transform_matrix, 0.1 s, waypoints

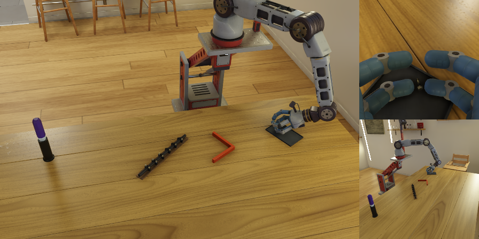R 649 107 22, -43 -74 -53, -86 50 0, 12, tips 18 -14 131, 18 14 131, -18 14 131, -18 -14 130. Base. Camera 1802 -615 1125, -75 17 -64, 22 98 1
matrix: -0.268 -0.864 -0.427 0.649 -0.453 0.504 -0.735 0.107 0.850 -0.004 -0.527 0.022; gripper: 0.012; thumb: 0.018 -0.014 0.131; index: 0.018 0.014 0.131; middle: -0.018 0.014 0.131; ring: -0.018 -0.014 0.130
base: 0.000 0.000 0.000

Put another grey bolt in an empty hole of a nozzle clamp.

matrix: -0.256 -0.877 -0.408 0.649 -0.460 0.481 -0.746 0.107 0.850 -0.004 -0.526 0.029; middle: -0.018 0.015 0.131; ring: -0.018 -0.014 0.131
base: 0.000 0.001 0.000
